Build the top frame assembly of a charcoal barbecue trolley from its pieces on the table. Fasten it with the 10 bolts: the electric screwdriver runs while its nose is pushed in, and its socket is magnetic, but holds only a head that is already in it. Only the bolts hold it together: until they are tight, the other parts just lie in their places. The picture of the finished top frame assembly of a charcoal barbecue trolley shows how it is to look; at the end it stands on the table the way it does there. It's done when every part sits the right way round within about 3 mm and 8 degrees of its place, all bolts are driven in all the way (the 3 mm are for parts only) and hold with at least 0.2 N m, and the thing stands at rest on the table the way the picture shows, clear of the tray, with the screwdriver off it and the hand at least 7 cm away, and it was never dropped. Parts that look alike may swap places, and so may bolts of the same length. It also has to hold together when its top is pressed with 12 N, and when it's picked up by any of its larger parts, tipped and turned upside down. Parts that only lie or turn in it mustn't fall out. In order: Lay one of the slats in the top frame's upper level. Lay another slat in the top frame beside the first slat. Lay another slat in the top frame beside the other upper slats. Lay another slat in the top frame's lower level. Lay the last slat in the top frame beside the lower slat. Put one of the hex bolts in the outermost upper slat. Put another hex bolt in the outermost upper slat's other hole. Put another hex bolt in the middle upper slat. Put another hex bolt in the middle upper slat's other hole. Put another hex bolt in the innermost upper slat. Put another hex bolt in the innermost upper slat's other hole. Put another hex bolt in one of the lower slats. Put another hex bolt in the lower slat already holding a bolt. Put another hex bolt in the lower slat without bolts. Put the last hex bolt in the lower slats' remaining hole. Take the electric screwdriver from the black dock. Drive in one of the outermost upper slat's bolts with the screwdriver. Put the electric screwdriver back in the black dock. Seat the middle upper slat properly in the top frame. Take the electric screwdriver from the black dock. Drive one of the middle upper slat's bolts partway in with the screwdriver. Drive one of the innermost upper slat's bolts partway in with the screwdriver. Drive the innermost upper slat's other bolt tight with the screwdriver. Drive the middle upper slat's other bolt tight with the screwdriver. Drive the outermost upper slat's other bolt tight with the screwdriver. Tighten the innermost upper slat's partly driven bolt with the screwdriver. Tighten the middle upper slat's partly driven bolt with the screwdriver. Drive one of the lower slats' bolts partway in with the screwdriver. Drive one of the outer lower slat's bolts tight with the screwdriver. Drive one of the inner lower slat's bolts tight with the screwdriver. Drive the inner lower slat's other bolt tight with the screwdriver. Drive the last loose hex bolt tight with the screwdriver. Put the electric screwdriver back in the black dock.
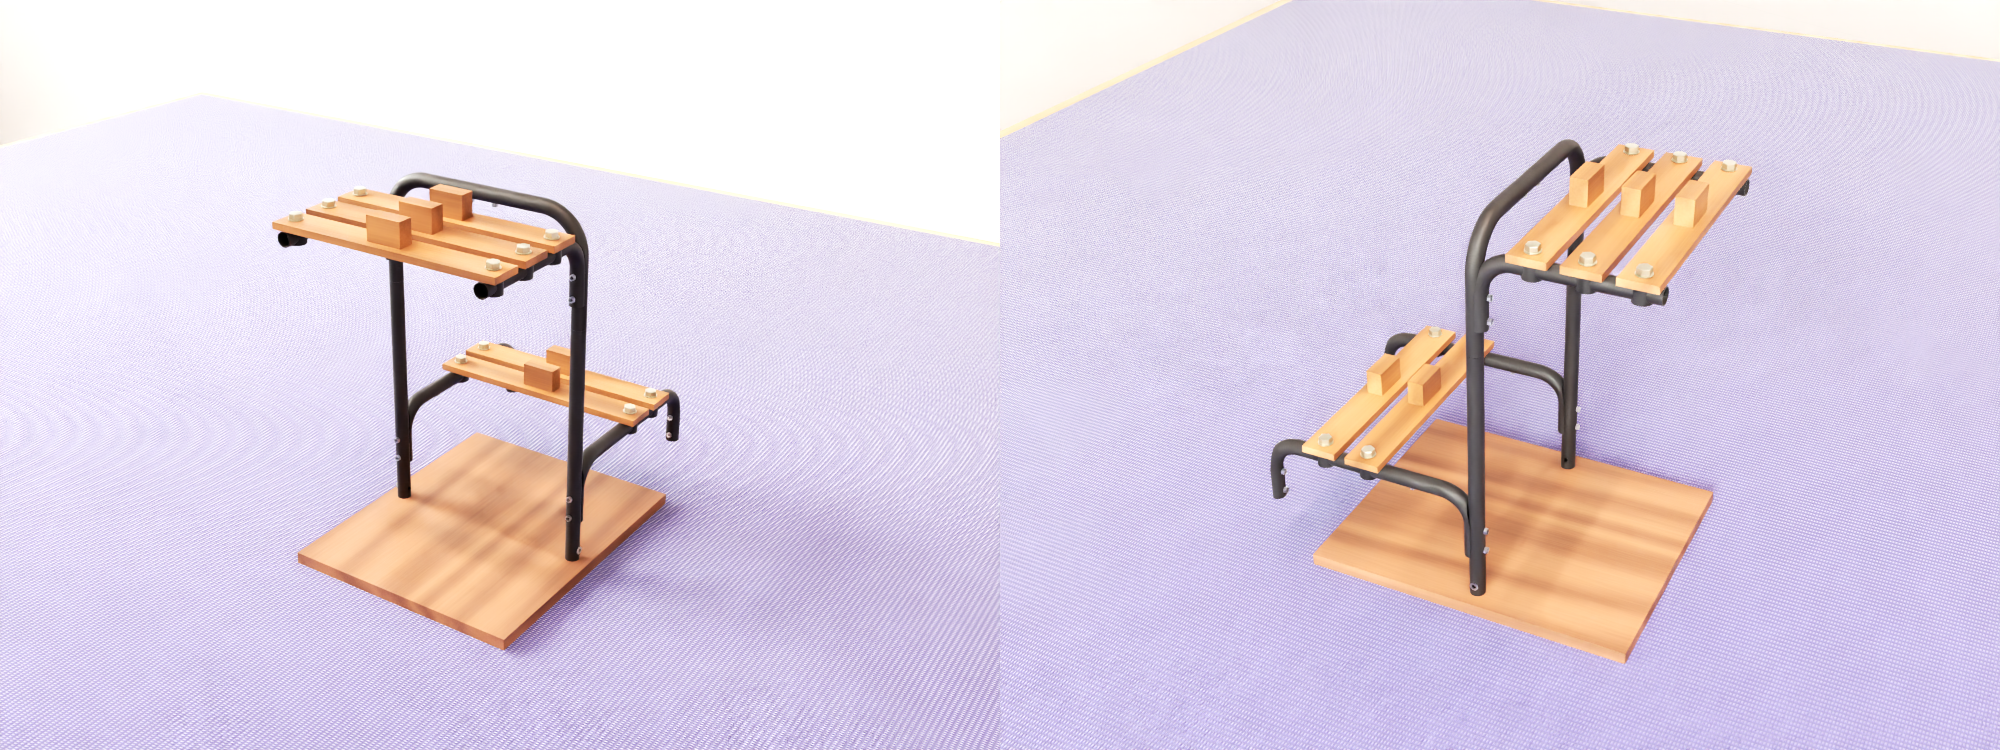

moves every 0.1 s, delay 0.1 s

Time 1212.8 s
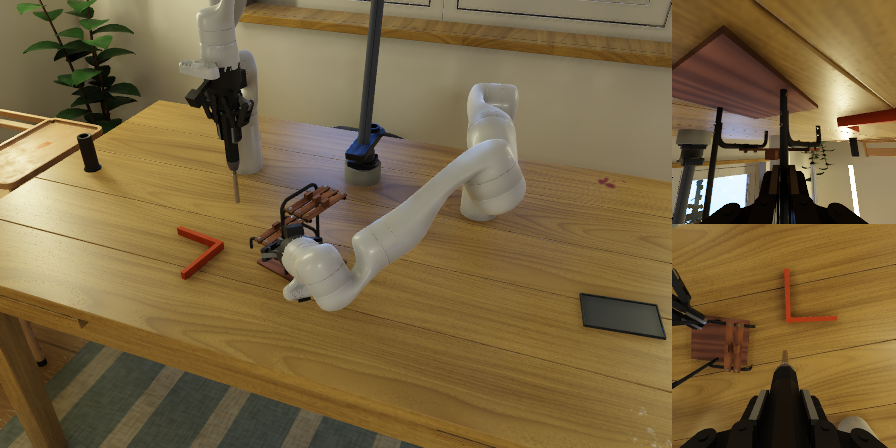C534 R443635537500600495419503558031e443526610 L472680496469541586405497468006e565619461

R448495509500505501500
R447495508500505500500
R446494508500505500500e500500496
R447495508500504501500
R449496510500505501500
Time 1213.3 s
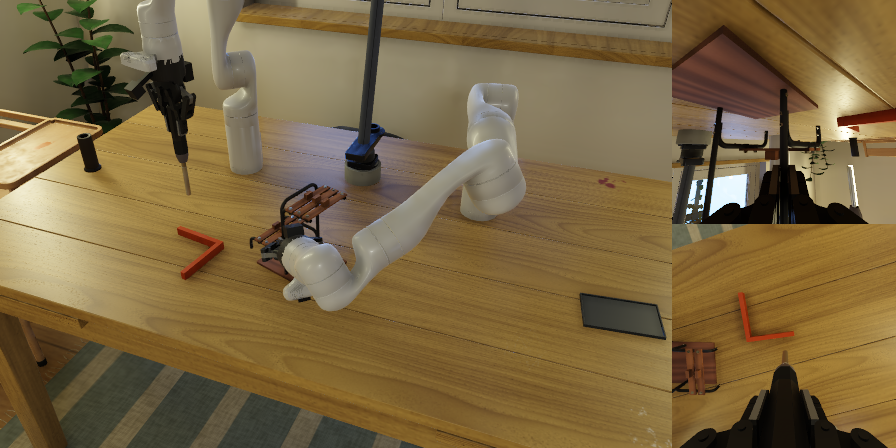C534 R417633541500600496424503565031e440526611 L472680496469541586405497468006e565619461

R449496513500505501500
R450496517500505500500
R451496521500505500500
R453496525500506501500
R456495530500506501500
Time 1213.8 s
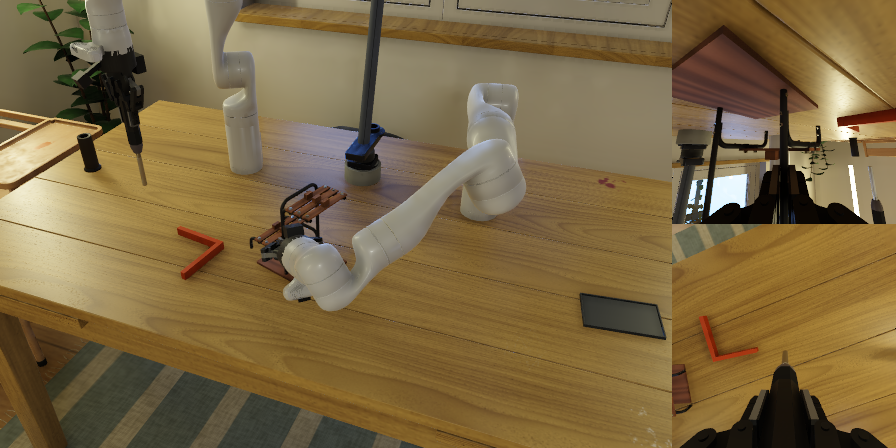C534 R388631551499600496431503572031e438527606 L472680496469541586405497468006e565619461

R459495534500505500500
R462496536500505500500
R465496538501505501500
R467496541501505501500
R468495542500505500500e491502493
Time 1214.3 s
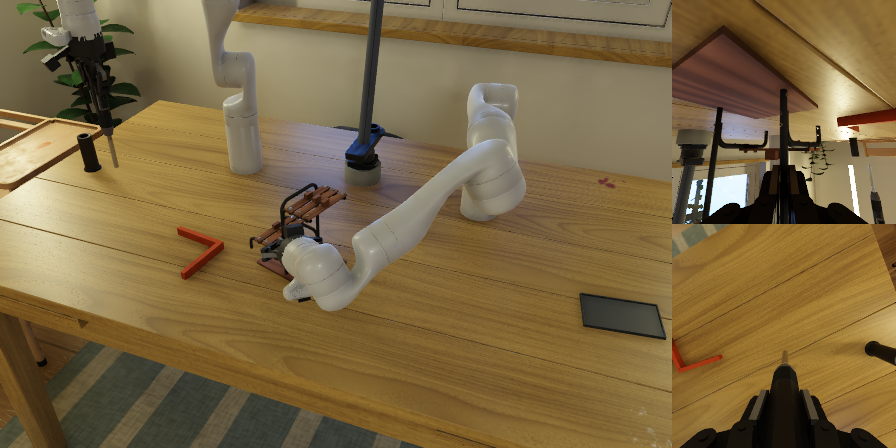C534 R367629570498600496438502578031e434527604 L472680496469541586405497468006e565619461

R468496542500505500500
R468495542501504501500
R468495543501505501500
R468495543500505500500
R468496543500505500500
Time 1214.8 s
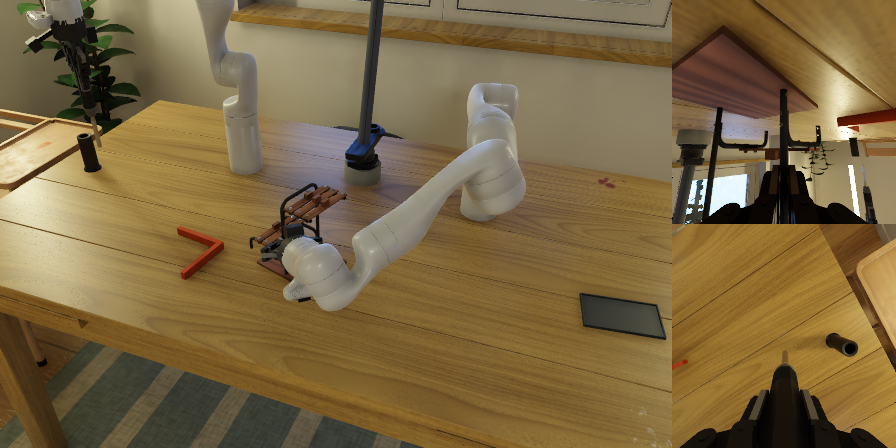C534 R349627593498600497445501584031e426529599 L472680496469541586405497468006e565619461

R468496543500505500500
R467495542500505501500
R470495539500504501500
R474496534501504500500e467511496
R481498525
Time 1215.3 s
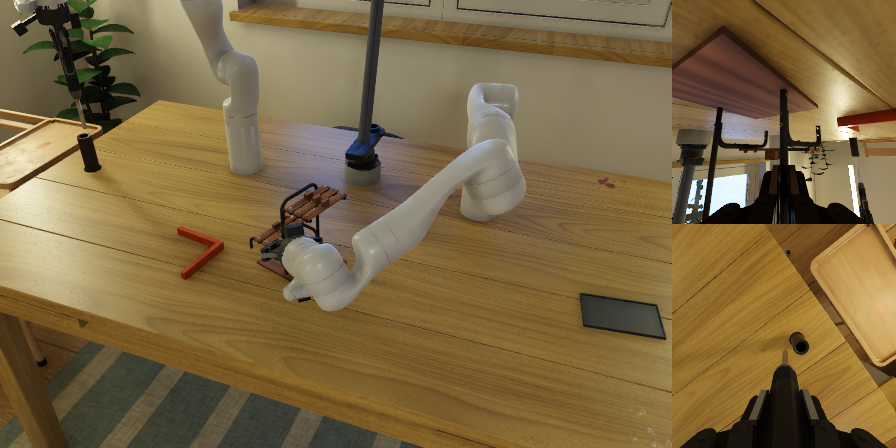C534 R333625615498600497452502588031e409533595 L472680496469541586405497468006e565619461

R488499516500502500500
R494499508500501501500
hold
hold
hold
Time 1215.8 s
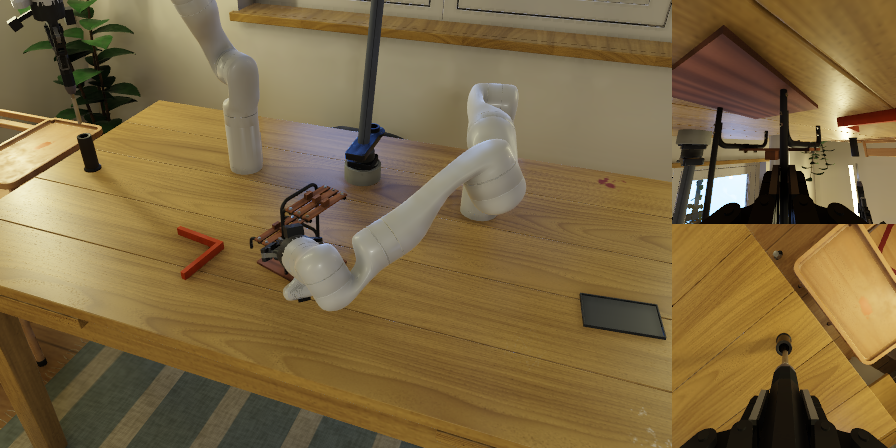C534 R328625621497600497455501589031e400536594 L472680496469541586405497468006e565619461

hold
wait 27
R500501500
R500506500 L501506500
R500513500 L501504500
R500522500 L500502500500500500500
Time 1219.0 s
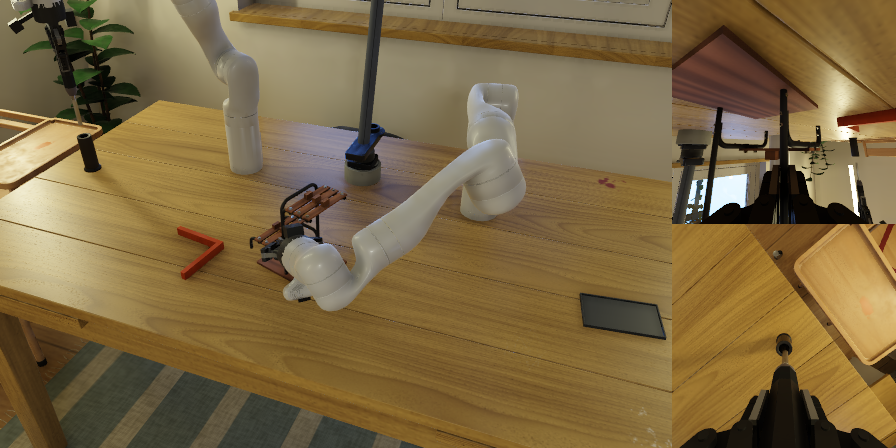C534 R328626621497600497454501589031e401536594 L472680496470541586405497468006e565619461

R501529500 L500501500500500500534
R501533500e490507492
R500534500
R500534500
R500531500 L500499500
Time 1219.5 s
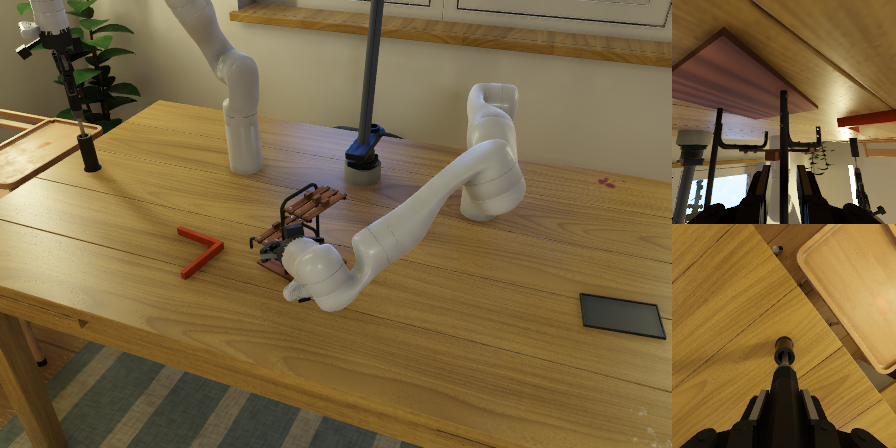C534 R328642621498600497454502589031e396539591 L472680496470541586405497468023e565619461

R500525500
R500519500
R500514501 L500500500
R501511500 L501499498
R501508500 L502497494
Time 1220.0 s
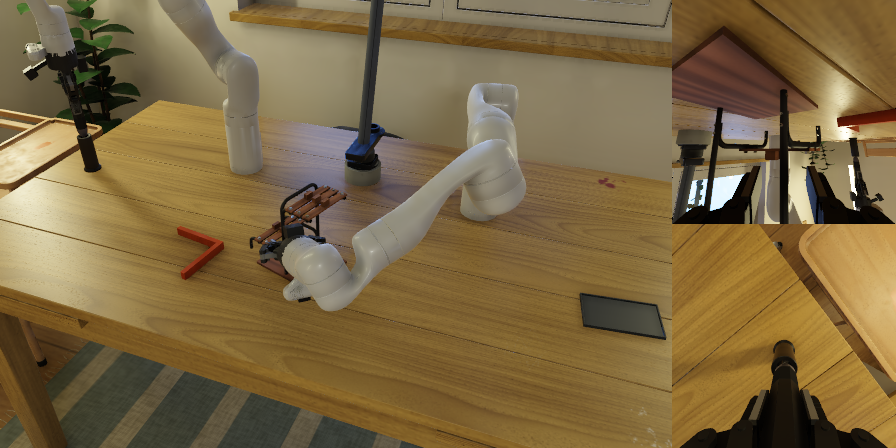C534 R328656621498600497454502589031e391542589 L472680496470541586405497468041e565619461

R500506500 L505494488
L509489480499500500500
L515487476497500499500
L521486477495500498500e511478501
L529488481492500497500
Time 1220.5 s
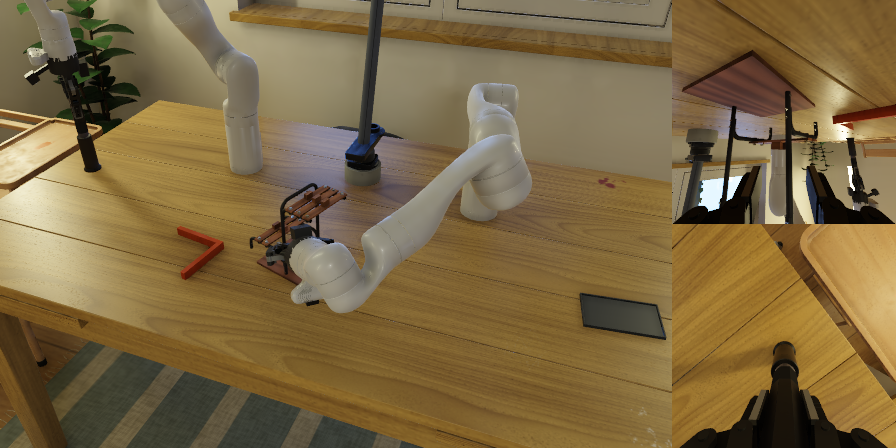C534 R328658621497600497454502589031e390543589 L477676488470543585405497468041e567617460

L539489484487500495500
L546489487483500494500
L549488490481500494500
L551489492480500493500
L552489496480500493500
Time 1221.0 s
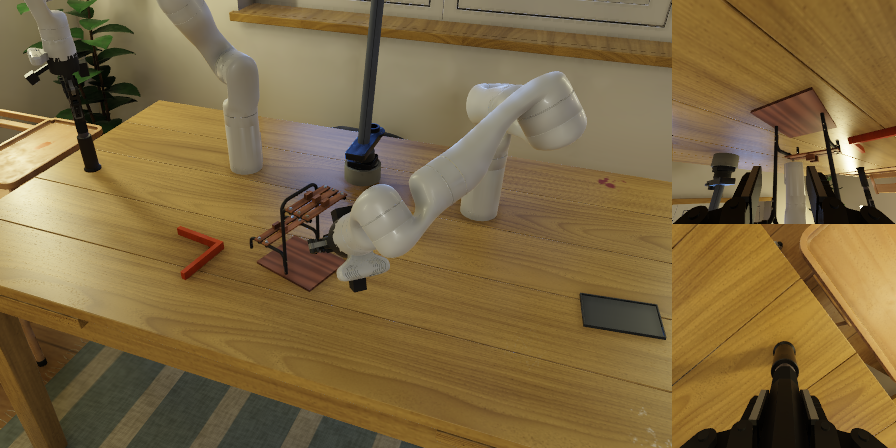C534 R328658621497600497454502589031e390543589 L501669480475568569405497468041e584593464

L552487501480501493500e532435538
L551487506480500493500
L548486513480500493500
L547487519480500493500
L544487524480500493500
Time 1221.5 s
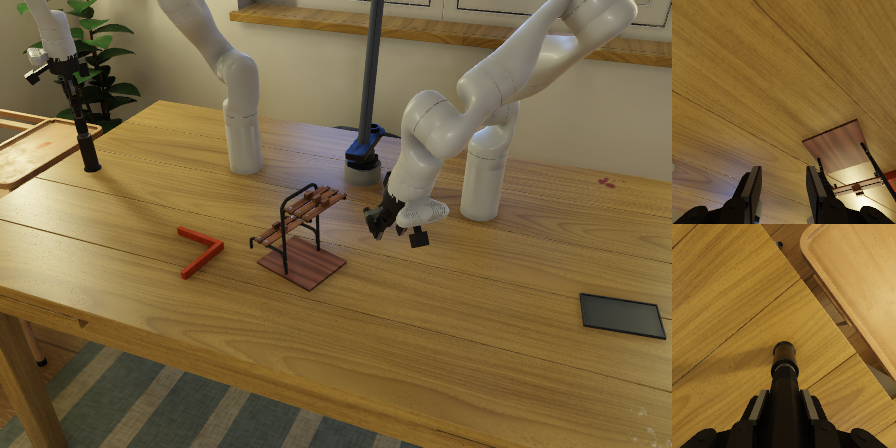C534 R328658621497600497454502589031e390543589 L525662482484589542405497469041e602559486

L543487527481500493500
L540488528482500493500e499452586
L535489526484500494500
L529491522487500495500
L520494515491500497500
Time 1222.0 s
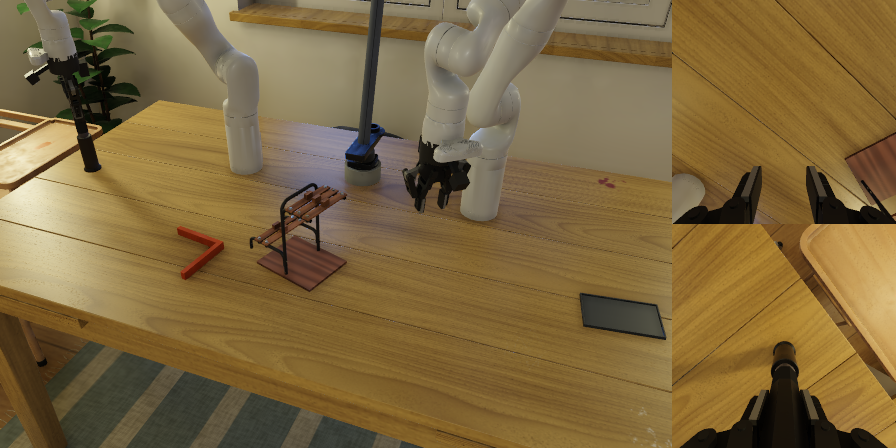C534 R328658621497600497454502589031e390543589 L548654497496600506405498470041e604532529

L512497509495500498500
hold
hold
hold
hold
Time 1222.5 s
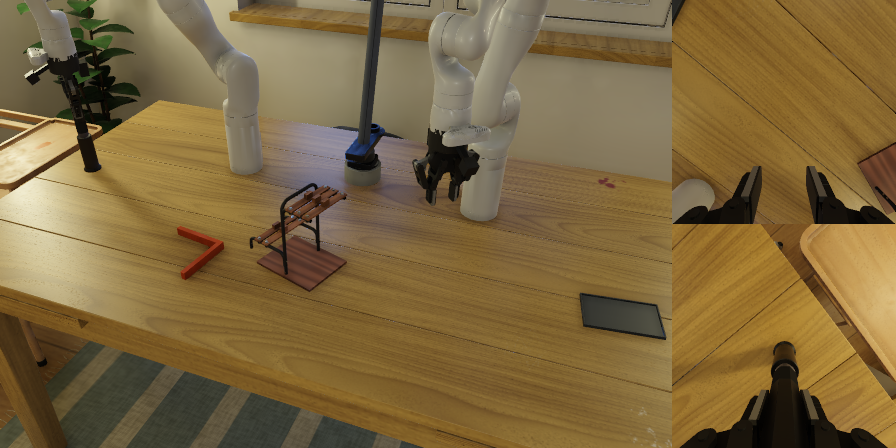C534 R328658621497600497454502589031e390543589 L553653501499600500405499470041e599527548

L500500500
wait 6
R500500500500500500529
hold
hold
hold
